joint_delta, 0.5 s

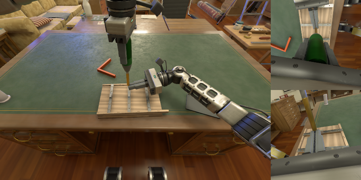R joints 39 26 -49 79 -56 65 -84, 440 19 105, -17 97 -16, 99 17 -1, 2. L joints 104 18 -87 89 -77 97 -30, 438 32 256, 0 0 -100, -98 20 0, 37. Torso joints 358. Base. Head 0 50. Camera 117 0 466, 64 0 -77, 0 -100 0

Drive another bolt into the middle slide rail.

R500500500500500500500514 L500500501499503501499463 E500500
